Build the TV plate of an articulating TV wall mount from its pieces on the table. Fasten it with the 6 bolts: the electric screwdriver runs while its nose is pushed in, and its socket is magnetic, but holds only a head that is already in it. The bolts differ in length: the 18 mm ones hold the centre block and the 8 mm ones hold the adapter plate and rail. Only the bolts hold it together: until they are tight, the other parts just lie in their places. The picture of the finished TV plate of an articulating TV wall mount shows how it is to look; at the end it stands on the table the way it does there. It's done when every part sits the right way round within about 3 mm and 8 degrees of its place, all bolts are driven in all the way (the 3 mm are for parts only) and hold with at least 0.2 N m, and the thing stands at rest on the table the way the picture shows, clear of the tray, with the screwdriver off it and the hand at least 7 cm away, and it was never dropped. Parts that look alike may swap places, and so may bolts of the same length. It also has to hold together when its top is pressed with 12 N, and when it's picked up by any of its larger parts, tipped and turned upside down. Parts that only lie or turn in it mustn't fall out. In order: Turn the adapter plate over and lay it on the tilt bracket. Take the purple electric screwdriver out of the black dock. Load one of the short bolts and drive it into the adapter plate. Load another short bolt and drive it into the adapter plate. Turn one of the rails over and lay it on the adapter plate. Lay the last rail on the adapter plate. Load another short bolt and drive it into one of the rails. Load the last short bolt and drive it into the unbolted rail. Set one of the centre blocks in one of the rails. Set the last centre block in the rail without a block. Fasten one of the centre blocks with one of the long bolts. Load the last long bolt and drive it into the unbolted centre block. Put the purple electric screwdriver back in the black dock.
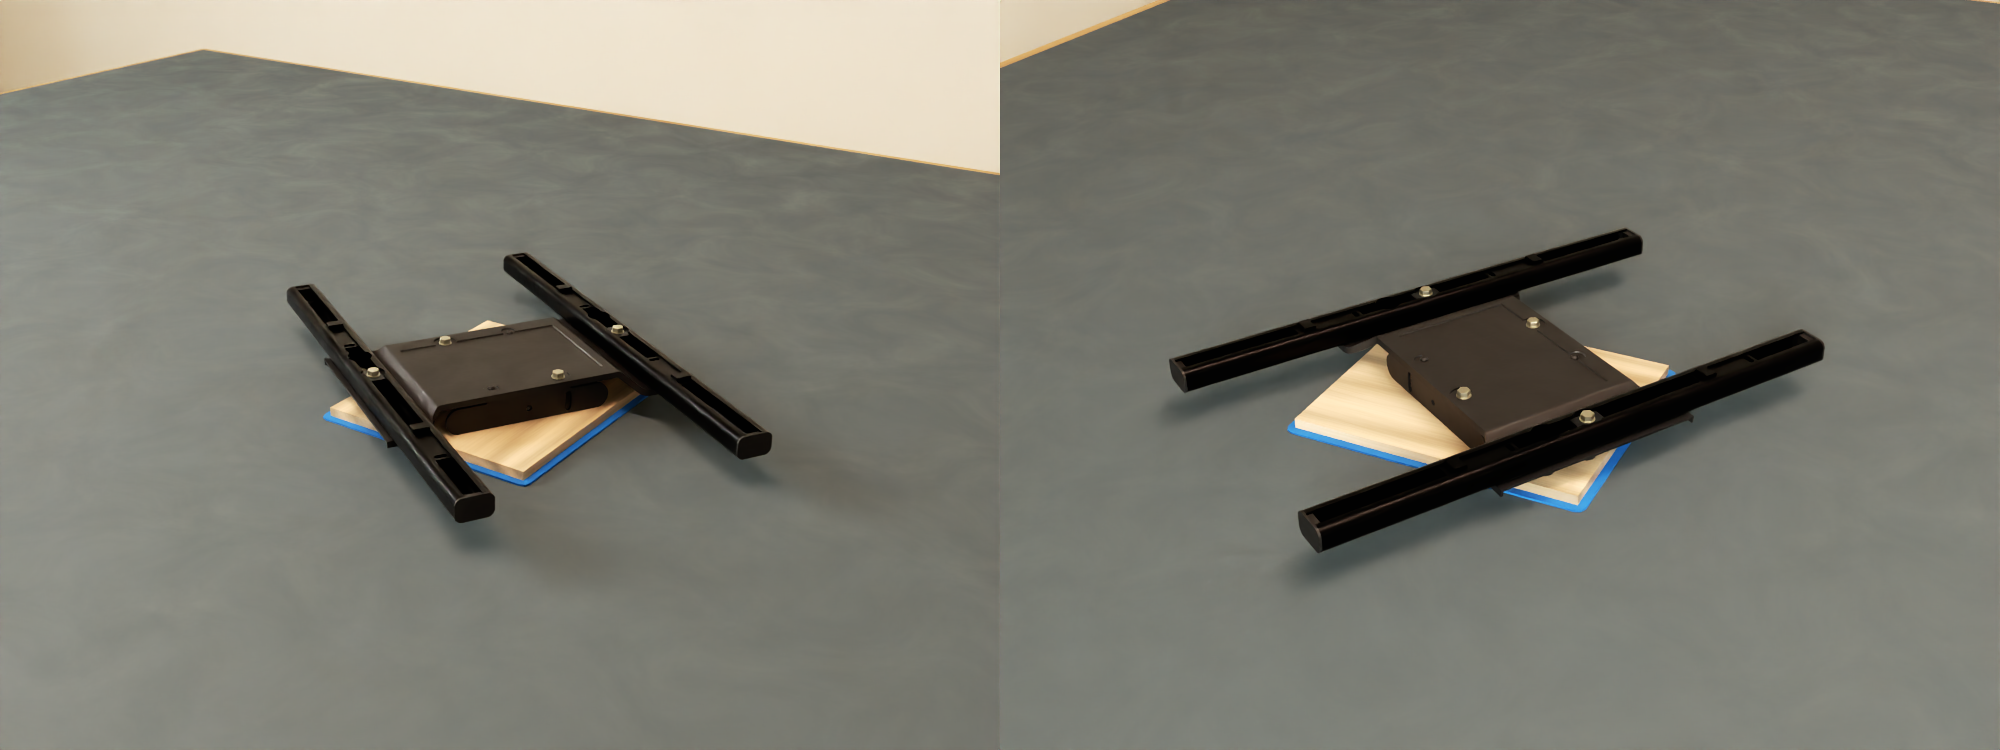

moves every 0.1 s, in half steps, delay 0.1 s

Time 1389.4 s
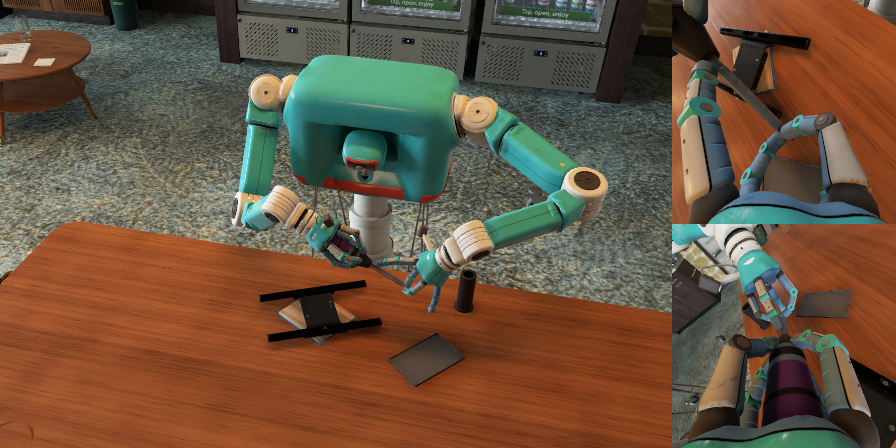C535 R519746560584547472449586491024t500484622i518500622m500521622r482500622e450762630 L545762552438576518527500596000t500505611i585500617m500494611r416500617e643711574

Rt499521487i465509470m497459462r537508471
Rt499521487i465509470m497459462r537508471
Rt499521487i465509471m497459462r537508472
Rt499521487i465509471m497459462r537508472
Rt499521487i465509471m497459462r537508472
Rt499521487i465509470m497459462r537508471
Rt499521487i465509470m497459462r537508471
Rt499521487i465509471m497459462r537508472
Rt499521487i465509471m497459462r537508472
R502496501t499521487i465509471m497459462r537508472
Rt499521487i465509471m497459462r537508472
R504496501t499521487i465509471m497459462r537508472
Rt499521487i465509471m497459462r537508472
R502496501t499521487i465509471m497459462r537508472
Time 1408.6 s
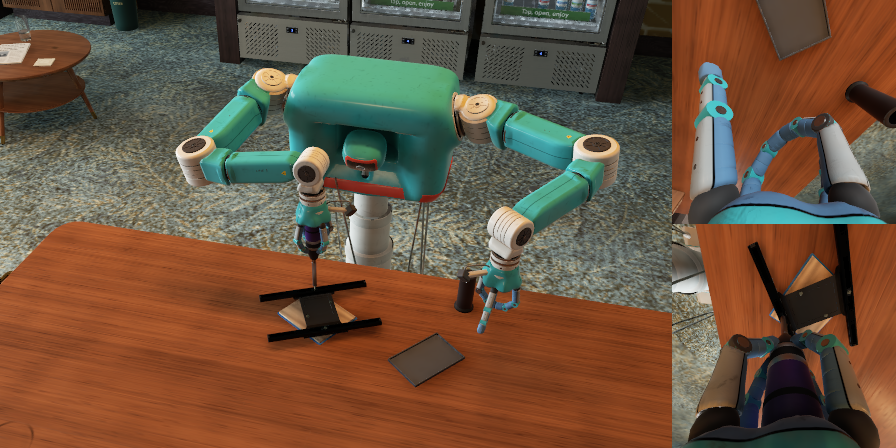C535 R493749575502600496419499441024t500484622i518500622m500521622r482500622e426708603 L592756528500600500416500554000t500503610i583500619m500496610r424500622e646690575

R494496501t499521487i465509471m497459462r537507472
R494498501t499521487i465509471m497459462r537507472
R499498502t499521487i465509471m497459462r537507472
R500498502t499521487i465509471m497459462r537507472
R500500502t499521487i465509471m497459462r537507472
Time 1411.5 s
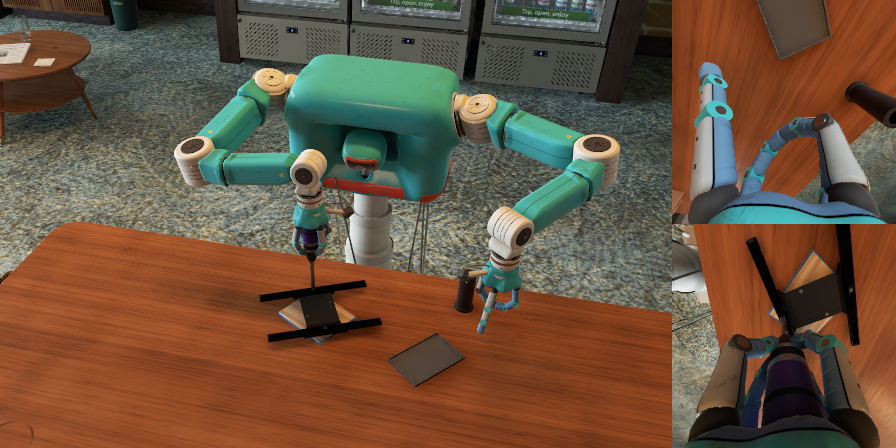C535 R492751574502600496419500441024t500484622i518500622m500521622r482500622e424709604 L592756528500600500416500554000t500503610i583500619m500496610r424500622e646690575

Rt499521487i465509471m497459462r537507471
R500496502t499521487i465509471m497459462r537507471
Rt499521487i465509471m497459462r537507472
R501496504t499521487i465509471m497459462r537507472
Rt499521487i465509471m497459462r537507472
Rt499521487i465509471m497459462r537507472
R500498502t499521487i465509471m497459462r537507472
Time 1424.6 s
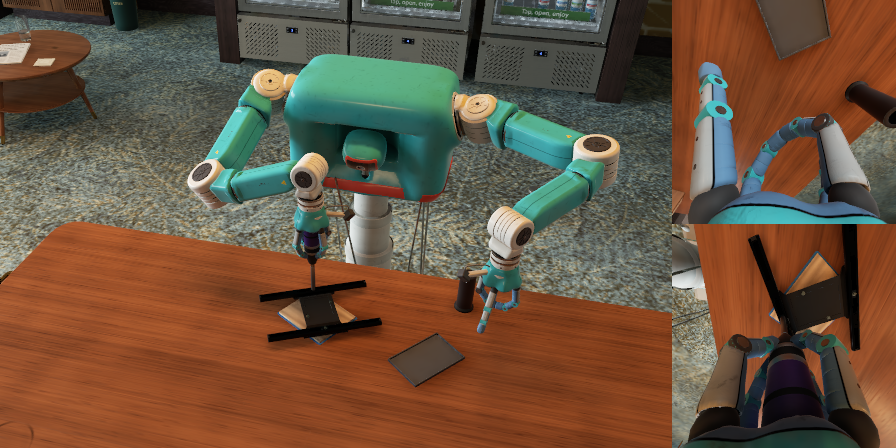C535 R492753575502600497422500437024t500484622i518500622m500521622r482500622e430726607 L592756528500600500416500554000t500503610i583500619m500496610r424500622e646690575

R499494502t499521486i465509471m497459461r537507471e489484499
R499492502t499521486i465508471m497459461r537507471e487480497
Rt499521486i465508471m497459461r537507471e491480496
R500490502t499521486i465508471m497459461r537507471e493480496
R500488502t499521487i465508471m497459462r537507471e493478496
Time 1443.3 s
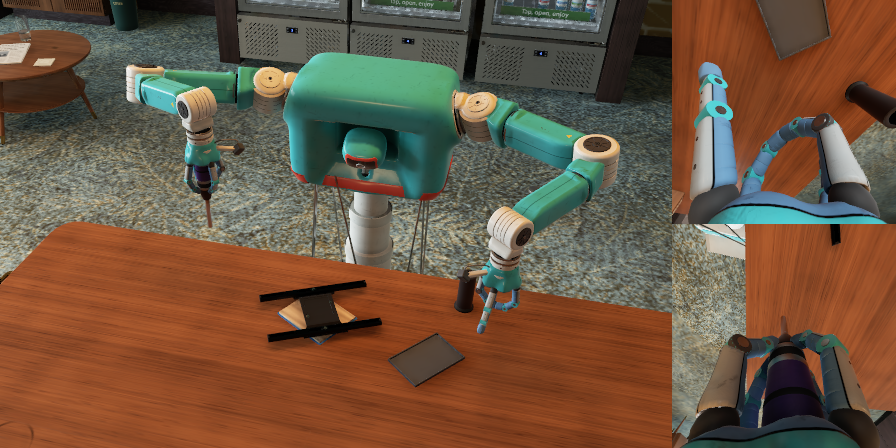C535 R428724600500600500423500436024t500484622i518500622m500521622r482500622e385684658 L592756528500600500416500554000t500503610i583500619m500496610r424500622e646690575

Rt499521487i465508470m497459461r537506472
Rt499521487i465508470m497459461r537506472
Rt499521487i465508470m497459461r537506472
Rt499521487i465508470m497459461r537506472
Rt499521487i465508470m497459461r537506472
Rt499521487i465508470m497459461r537506472
Rt499521487i465508470m497459461r537506472
Rt499521487i465508470m497459461r537506472
Rt499521487i465508470m497459461r537506472
Rt499521487i465508470m497459461r537506472
Rt499521487i465508470m497459461r537506472
Rt499521487i465508470m497459461r537506472
Rt499521487i465508470m497459461r537506472
Rt499521487i465508470m497459461r537506472
Rt499521487i465508470m497459461r537506472
Rt499521487i465508470m497459461r537506472
Rt499521487i465508470m497459461r537506472
Rt499521487i465508470m497459461r537506472
Rt499521487i465508470m497459461r537506472
Rt499521487i465508470m497459461r537506472
Rt499521487i465508470m497459461r537506472
Rt499521487i465508470m497459461r537506472
Rt499521487i465508470m497459461r537506472
Rt499521487i465508470m497459461r537506472
Rt499521487i465508470m497459461r537506472
Rt499521487i465508470m497459461r537506472
Rt499521487i465508470m497459461r537506472
Rt499521487i465507470m497459461r537506472
Rt499521487i465507470m497459461r537506472
Rt499521487i465507470m497459461r537506472
Rt499521487i465507470m497459461r537506472
Rt499521487i465507470m497459461r537506472
Rt499521487i465507470m497459461r537506472
Rt499521487i465507470m497459461r537506472
Rt499521487i465507470m497459461r537506472
Rt499521487i465507470m497459461r537506472
Rt499521487i465507470m497459461r537506472
Rt499521487i465507470m497459461r537506472
Rt499521487i465507470m497459461r537506472
Rt499521487i465507470m497459461r537506472
Rt499521487i465507470m497459461r537506472
Rt499521487i465507470m497459461r537506472
Rt499521487i465507470m497459461r537506472
Rt499521487i465507470m497459461r537506472
Rt499521487i465507470m497459461r537506472
Rt499521487i465507470m497459461r537506472
Rt499521487i465507470m497459461r537506472
Rt499521487i465507470m497459461r537506472
Rt499521487i465507470m497459461r537506472
Rt499521487i465507470m497459461r537506472
Rt499521487i465507470m497459461r537506472
Rt499521487i465507470m497459461r537506472
Rt499521487i465507470m497459461r537506472
Rt499521487i465507470m497459461r537506472
Rt499521487i465507470m497459461r537506472
Rt499521487i465507470m497459461r537506472
Rt499521487i465507470m497459461r537506472
Rt499521487i465507470m497459461r537506472
Rt499521487i465507470m497459461r537506472
Rt499521487i465507470m497459461r537506472
Rt499521487i465507470m497459461r537506472
Rt499521487i465507470m497459461r537506472
Rt499521487i465507470m497459461r537506472
Rt499521487i465507470m497459461r537506472
Rt499521487i465507470m497459461r537506472
Rt499521487i465507470m497459461r537506472
Rt499521487i465507470m497459461r537506472
Rt499521487i465507470m497459461r537506472
Rt499521487i465507470m497459461r537506472
Rt499521487i465507470m497459461r537506472
R502494500t499521487i465507470m497459461r537506472 L503496503 B500500504
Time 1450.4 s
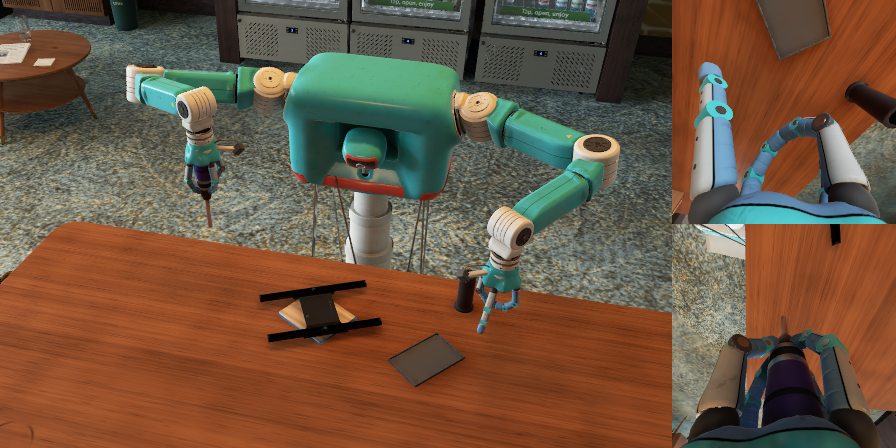C535 R428724600500600500423500436024t500484622i518500622m500521622r482500622e385684658 L592756528500600500416500554000t500503610i583500619m500496610r424500622e646690575

R504494493500498500500t499521487i465507470m497459461r537506472 L512496507500498500500 B500500513
R512494482500494500500t499521487i465507470m497459461r537506472 L526496514500494500500 B499500526
R523496474500492500500t499521487i465507470m497459461r537506472 L542496521500492500500 B498501537
R529496471500492502500t499521487i465507470m497459461r537506472 L546498525500490500500 B498502546
R529496470498492502500t499521487i465507470m497459461r537506472 L543498522500490500500 B499503554
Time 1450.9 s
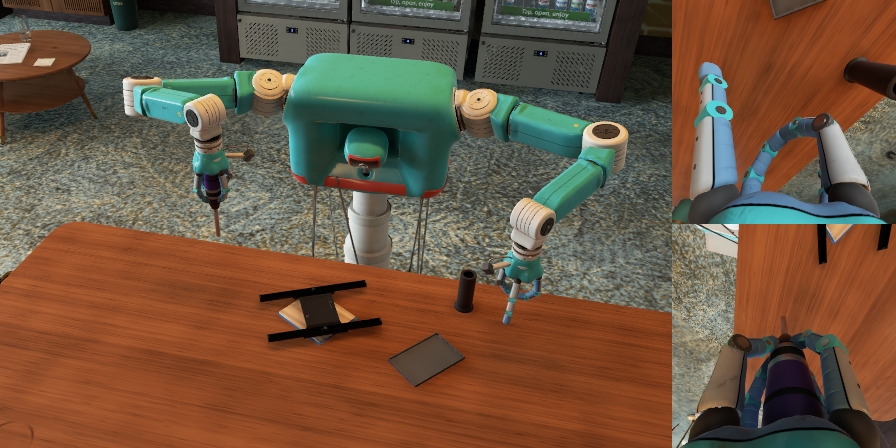C535 R436724589500600500432500427024t500484622i518500622m500521622r482500622e387685643 L608755538500600500410500543000t500503610i583500619m500496610r424500622e655689587

R530494471498492500500t499521487i465507470m497459461r537506472 L542498522500492500500 B498505563
R528494477500492500500t499521487i465507470m497459461r537506472 L539496524500494500500 B498506569
R527494484500492500500t499521487i465507470m497459461r537506472 L532496526500494500500 B498509574
R528496488500494500500t499522487i465507470m497459461r537506472 L528498520500494500500 B498511576
R524496493500496500500t499522487i465507470m497459461r537506472 L523498515 B498513578
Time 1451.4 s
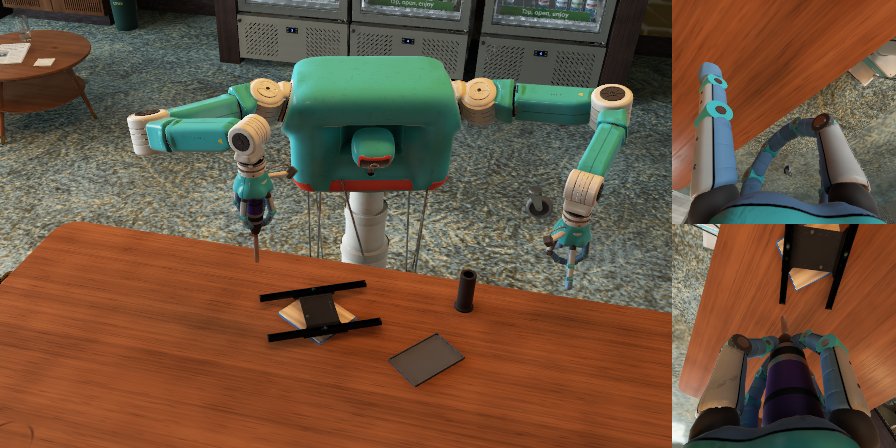C535 R461724566500600500456500410024t500484622i518500622m500521622r482500622e400688602 L640756565501600500401500516000t500503610i583500619m500496610r424500622e672685628

R521494496t499522487i465507470m497459461r537506472 L518496516500498500500 B498516581
R516494501t499522487i465507470m497459461r537506472 L515496510 B499519579
R512494503t499522486i465507470m497459461r537506472 L513498505 B500521576
R505496505t499522486i465507470m497459461r537506472 L509496498 B501523572
R497496509500502500500t499522486i465507470m497459461r537506472 L503496491500502500500 B502525563
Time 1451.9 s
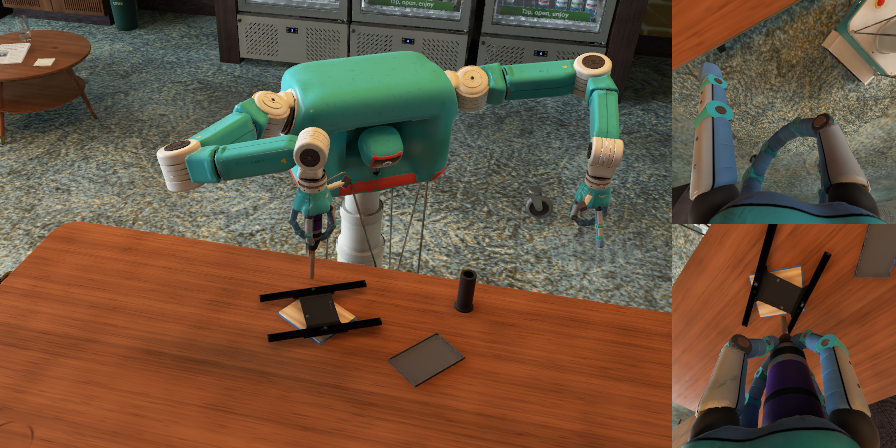C535 R496724550500600500487500401024t500484622i518500622m500521622r482500622e424689566 L666756608500600501401500483000t500503610i583500619m500496610r424500622e673684674

R485496511500506500500t499522486i465507470m497459461r537506472 L497498475500506500500 B502527550
R473494511500510500500t499522486i465507470m497459461r537506472 L492498461500508500500 B502529537
R465494511498510499500t499522486i465507470m497459461r537506472 L488496453498510499500 B502531529
R468494512498508499500t499522486i465507470m497459461r537506472 L492496459498510499500 B502532521
R470496513500508500500t499522486i465507470m497459461r537506472 L492498461500508500500 B501533508
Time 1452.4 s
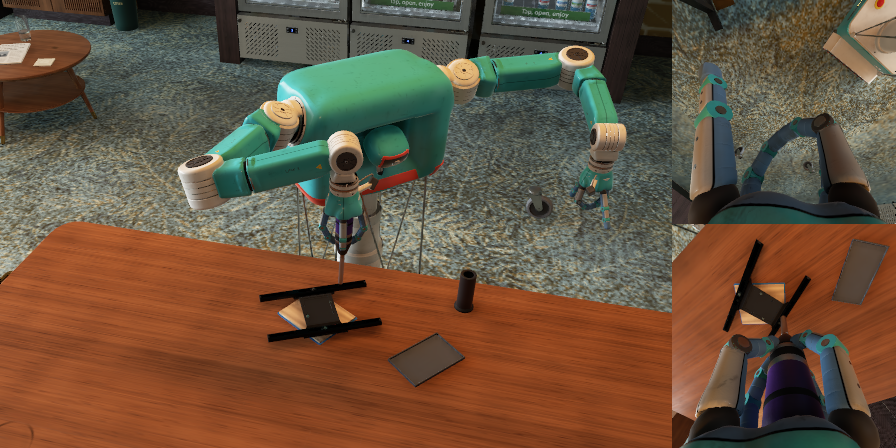C535 R509724548500600499497499400024t500484622i518500622m500521622r482500622e439688548 L672756623500600500404500473000t500503610i583500619m500496610r424500622e669687694

R468494511501510498500t499522486i465507470m497459461r537506472 L489496459500508500500
R471494510501508498500t499522486i465507470m497459461r537506472 L489494468500508500500
R484496507t499522486i465507470m497459461r537506472 L495496485
R496496502t499522486i465507470m497459461r537506472 L499498495
Rt499522486i465507470m497459461r537506472
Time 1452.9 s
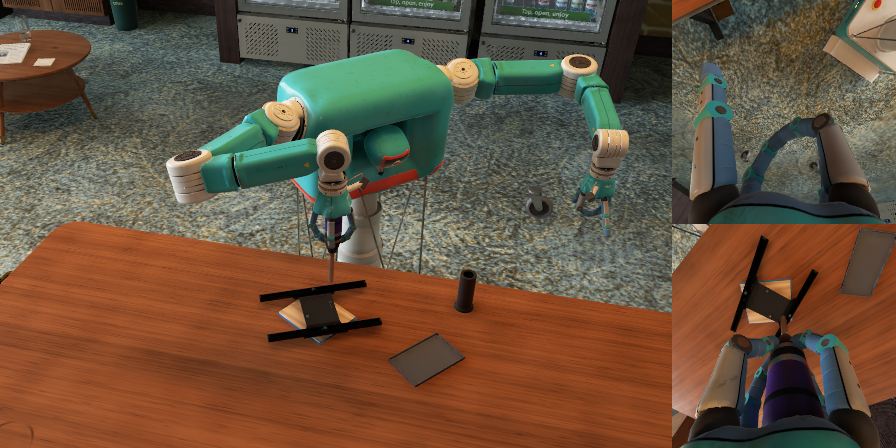C535 R504724549500600500492500400024t500484622i518500622m500521622r482500622e433686551 L671756615500600500402500478000t500503610i583500619m500496610r424500622e669690687

R498492503499502502500t499522486i465507470m497459461r537506472 L497496501
Rt499522486i465507470m497459461r537506472
R499494502500500500500t499522486i465507470m497459461r537506472
Rt499522486i465507470m497459461r537506472
Rt499522486i465507470m497459461r537506472 L499496502
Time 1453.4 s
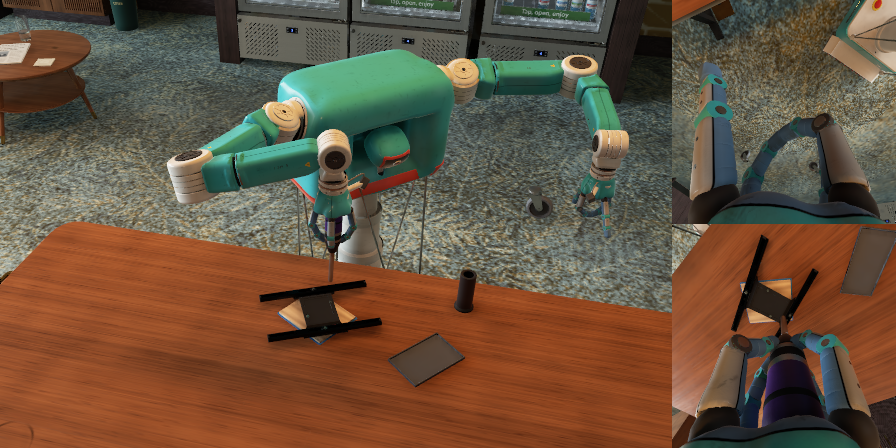C535 R504724549499600500491500400024t500484622i518500622m500521622r482500622e433686551 L671756615500600500403500478000t500503610i583500619m500496610r424500622e669690686

Rt499522486i465507470m497459461r537506472 B500500499
Rt499522486i465507470m497459461r537506472
R499496502t499522486i465507470m497459461r537506472 L499498502
Rt499522486i465507470m497459461r537506472
Rt499522486i465507470m497459461r537506472
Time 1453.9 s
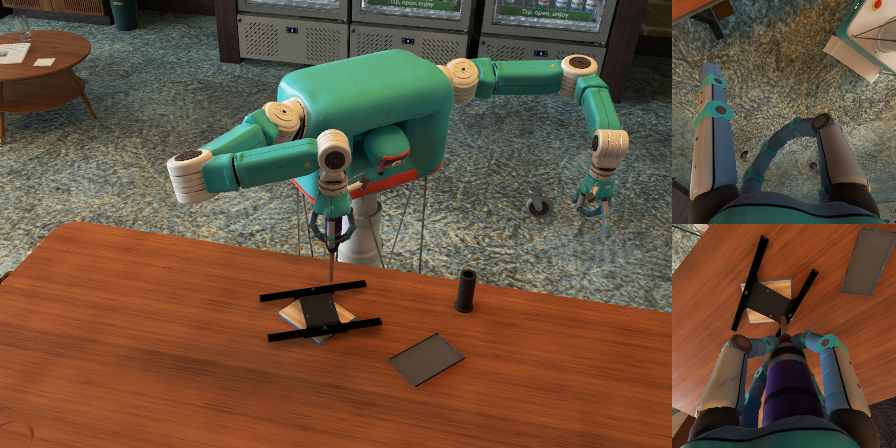C535 R504724549500600500492500400024t500484622i518500622m500521622r482500622e433686551 L671756615500600500403500478000t500503610i583500619m500496610r424500622e669690687

Rt499522486i465507470m497459461r537506472
Rt499522486i465507470m497459461r537506472
Rt499522486i465507470m497459461r537506472
Rt499522486i465507470m497459461r537506472
Rt499522486i465507470m497459461r537506472
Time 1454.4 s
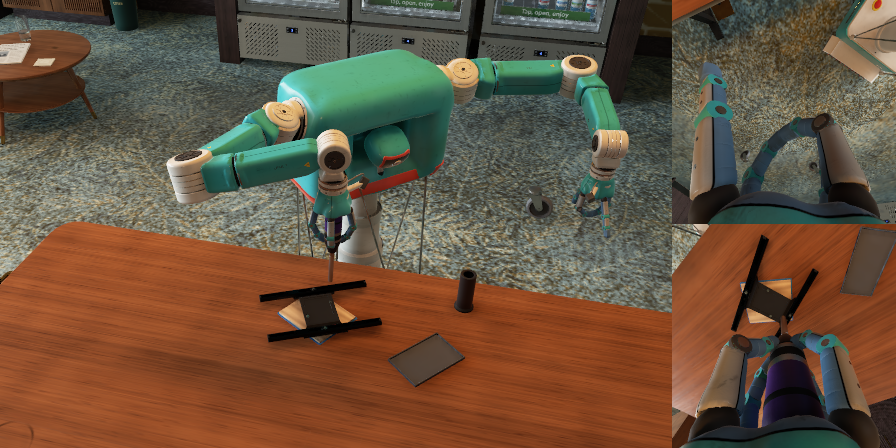C535 R504724549500600500492500400024t500484622i518500622m500521622r482500622e433686551 L670756615500600500403500478000t500503610i583500619m500496610r424500622e669690686

Rt499522486i465507470m497459461r537506472
Rt499522486i465507470m497459461r537506472
Rt499522486i465507470m497459461r537506472
Rt499522486i465507470m497459461r537506472
Rt499522486i465507470m497459461r537506472
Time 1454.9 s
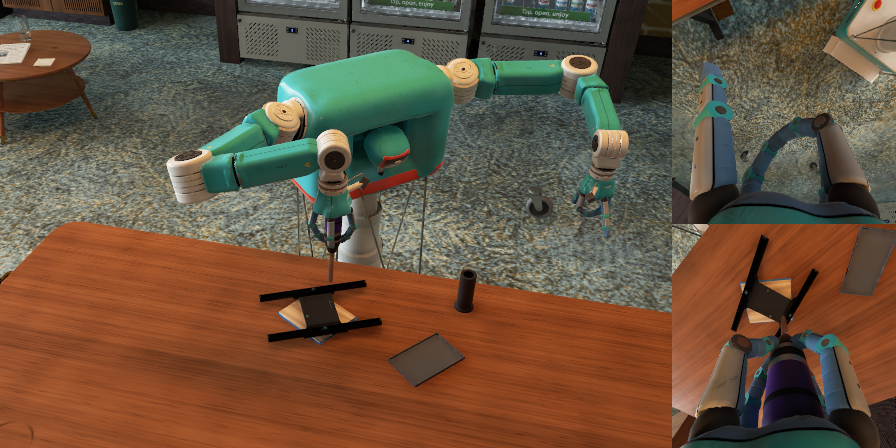C535 R504724549500600500492500400024t500484622i518500622m500521622r482500622e433686551 L670756615500600500403500478000t500503610i583500619m500496610r424500622e669690686

Rt499522486i465507470m497459461r537506472
R501494503t499522486i465507470m497459461r537506472 L501496503
Rt499522486i465507470m497459461r537506472
Rt499522486i465507470m497459461r537506472
R501494503t499522486i465507470m497459461r537506472
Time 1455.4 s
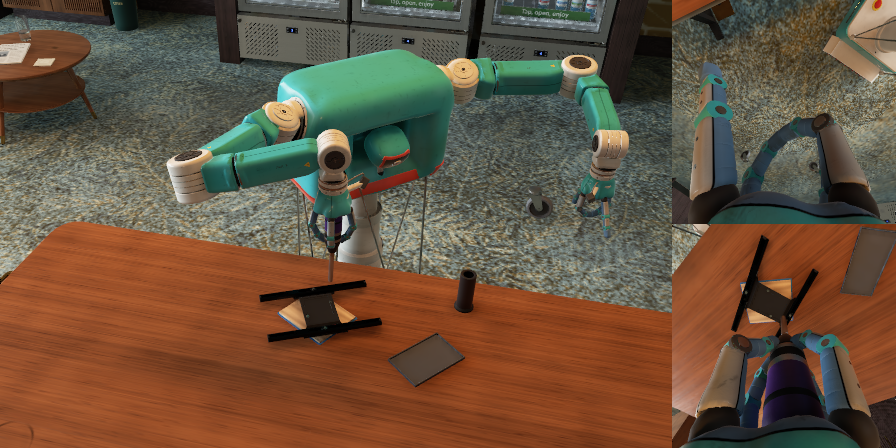C535 R504724549500600500491500400024t500484622i518500622m500521622r482500622e433686551 L671756615500600500402500478000t500503610i583500619m500496610r424500622e669690686

R518496506t499522486i465507470m497459461r537506472
R541496510t499522486i465507470m497459461r537506472
R565494515t499522486i465507470m497459461r537506472e566500471
R583494521t499522486i465507470m497459461r537506472e583490470
R592494524498500499500t499522486i465507470m497459461r537506472
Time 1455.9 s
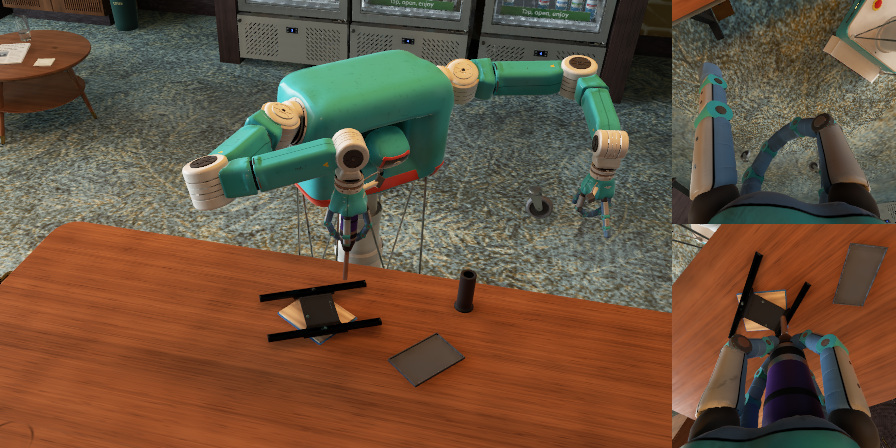C535 R514724552499600500491500400024t500484622i518500622m500521622r482500622e441687547 L671756615500600500402500478000t500503610i583500619m500496610r424500622e669690686

R594496526t499522486i465507470m497459461r536506472
R595498524499500497500t499522486i465507470m497459461r536506472
R596496522t499522486i465507470m497459461r536506472
R598494523499500497500t499522486i465507470m497459461r536506472
R598496523498500496500t499522486i465507470m497459461r536506472
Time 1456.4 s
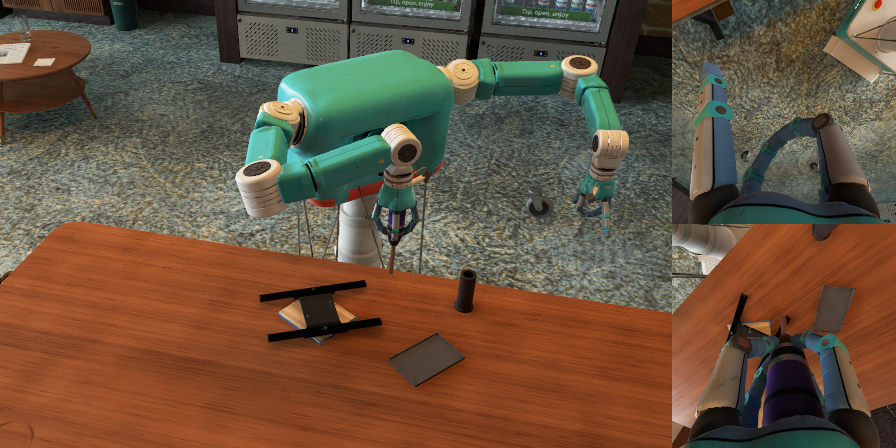C535 R541725557500600500491500400024t500484622i518500622m500521622r482500622e469687542 L671756615500600500402500478000t500503610i583500619m500496610r424500622e669690686

R596496522t499522486i465507470m497459461r536506472
R593496523499500497500t499522486i465507470m497459461r536506472
R595496524499500497500t499522486i465507470m497459461r536506472
R595496524t499522486i465507470m497459461r536506472
R593496523498500496500t499522486i465507470m497459461r536506472
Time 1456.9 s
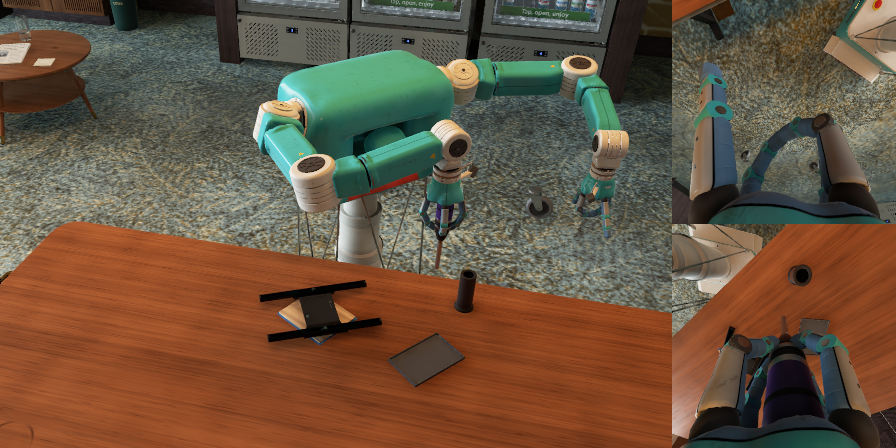C535 R565725563502600499491499400024t500484622i518500622m500521622r482500622e495687546 L671756615500600500402500478000t500503610i583500619m500496610r424500622e669690686

R583498521t499522486i465507470m497459461r536506472
R558504516t499522486i465507470m497459461r536506472e549494527
R533508508t499522486i465507470m497459461r536506472
R512504503499500497500t499522486i465507470m497459461r536506472
Rt499522486i465507470m497459461r536506472
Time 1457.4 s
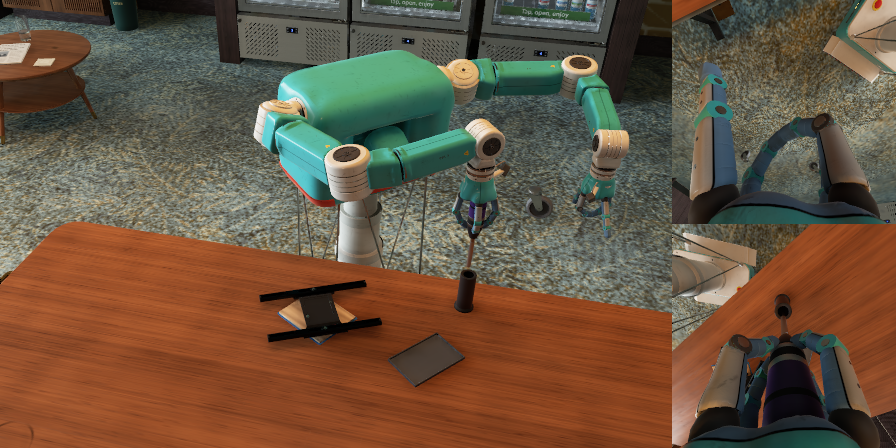C535 R584727567503600498491498400024t500484622i518500622m500521622r482500622e512685554 L671756615500600500402500478000t500503610i583500619m500496610r424500622e669690686

R499494502t499522486i465507470m497459461r536506472
Rt499522486i465507470m497459461r536506472
Rt499522485i465507470m497459461r536506472
Rt499522485i465507470m497459461r536506472
Rt499522486i465507470m497459461r536506472
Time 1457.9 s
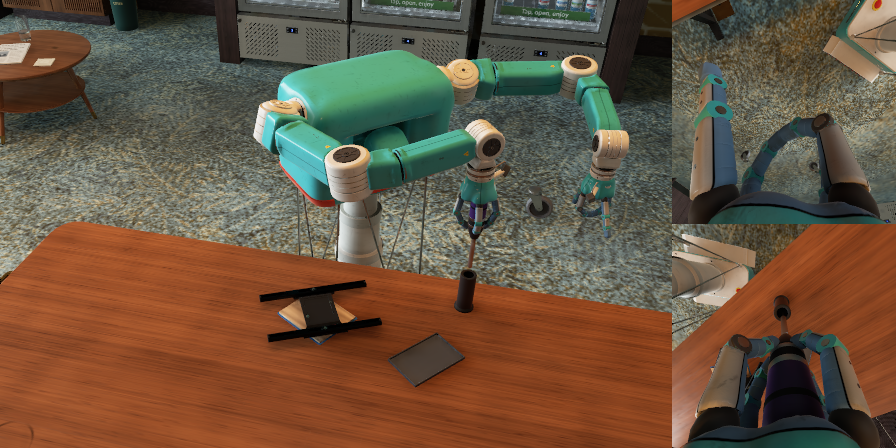C535 R585728567504600498491498400024t500484622i518500622m500521622r482500622e512686554 L671756615500600500402500478000t500503610i583500619m500496610r424500622e669690686

Rt499522486i465507470m497459461r536506472
Rt499522486i465507470m497459461r536506472
Rt499522486i465507470m497459461r536506472
Rt499522486i465507470m497459461r536506472
Rt499522486i465507470m497459461r536506472
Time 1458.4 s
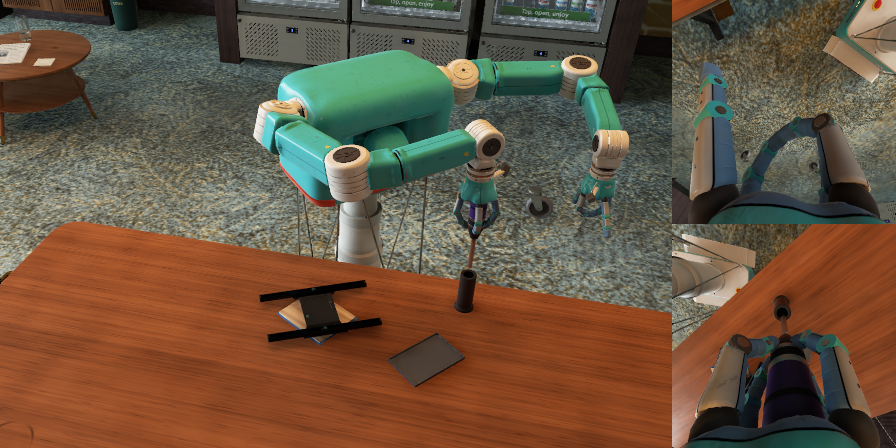C535 R585728567504600498491498400024t500484622i518500622m500521622r482500622e512686554 L671756615500600500402500478000t500503610i583500619m500496610r424500622e669690686

Rt499522486i465507470m497459461r536506472
Rt499522486i465507470m497459461r536506472
Rt499522486i465507470m497459461r536506472
Rt499522486i465507470m497459461r536506472
Rt499522486i465507470m497459461r536506472
Rt499522486i465507470m497459461r536506472
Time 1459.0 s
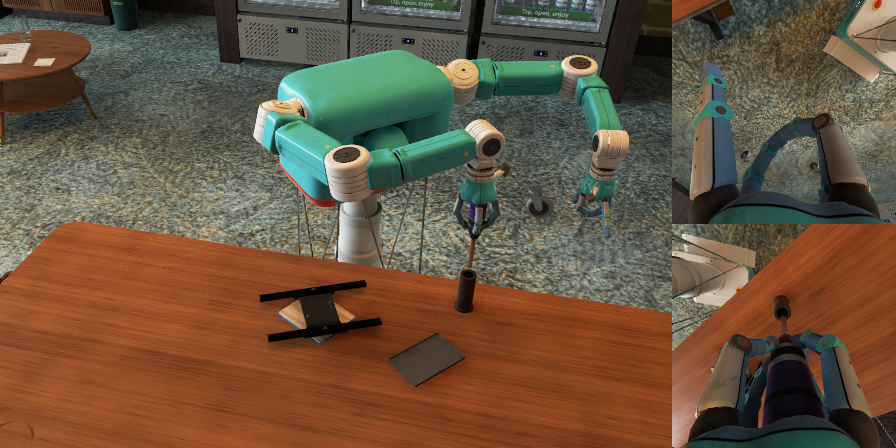C535 R585728567504600498491498400024t500484622i518500622m500521622r482500622e512686554 L671756615500600500402500478000t500503610i583500619m500496610r424500622e669690686

Rt499522486i465507470m497459461r536506472
Rt499522486i465507470m497459461r536506472
Rt499522486i465507470m497459461r536506472
Rt499522486i465507470m497459461r536506472
Rt499522486i465507470m497459461r536506472
Rt499522486i465507470m497459461r536506472
Rt499522486i465507470m497459461r536506472
Rt499522485i465507470m497459461r536506472
Rt499522485i465507470m497459461r536506472
Rt499522486i465507470m497459461r536506472
Rt499522486i465507470m497459461r536506472
Rt499522486i465507470m497459461r536506472
Rt499522485i465507470m497459461r536506472
Rt499522485i465507470m497459461r536506472
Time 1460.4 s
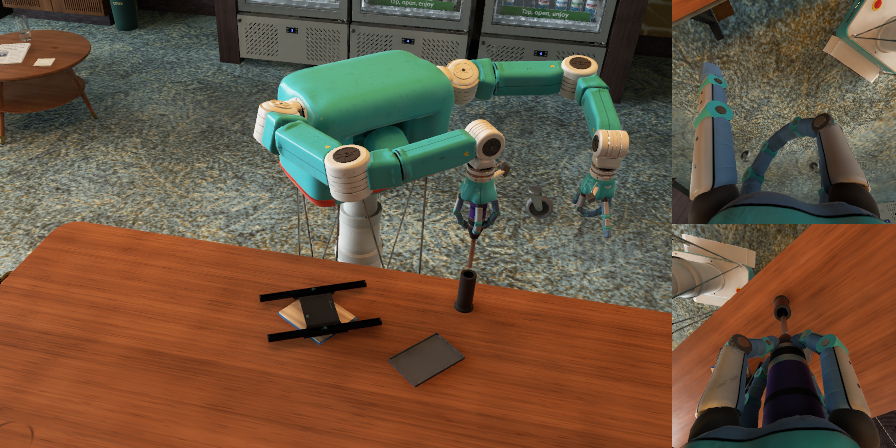C535 R585728567504600498491498400024t500484622i518500622m500521622r482500622e512686554 L671756615500600500402500478000t500503610i583500619m500496610r424500622e669690686

Rt499522486i465507470m497459461r536506472
Rt499522486i465507470m497459461r536506472
Rt499522486i465507470m497459461r536506472
Rt499522485i465507470m497459461r536506472
Rt499522485i465507470m497459461r536506472
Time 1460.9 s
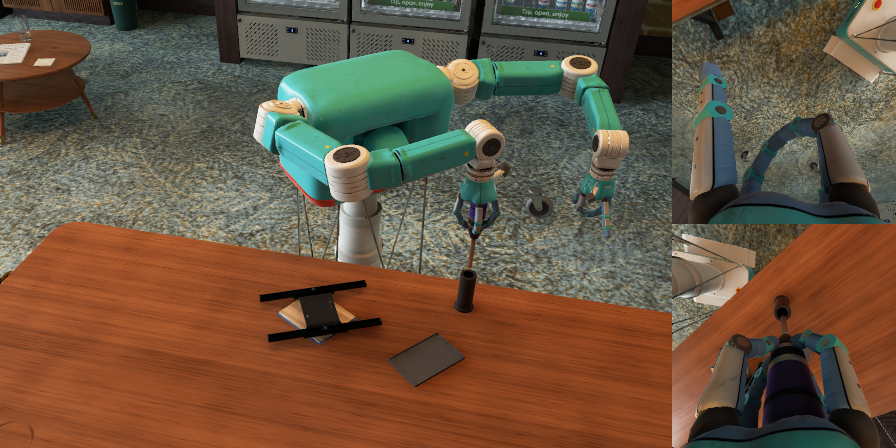C535 R585728567504600498491498400024t500484622i518500622m500521622r482500622e512686554 L671756615500600500402500478000t500503610i583500619m500496610r424500622e669690686

Rt499522486i465507470m497459461r536506472
Rt499522486i465507470m497459461r536506472
Rt499522486i465507470m497459461r536506472
Rt499522485i465507470m497459461r536506472
Rt499522485i465507470m497459461r536506472
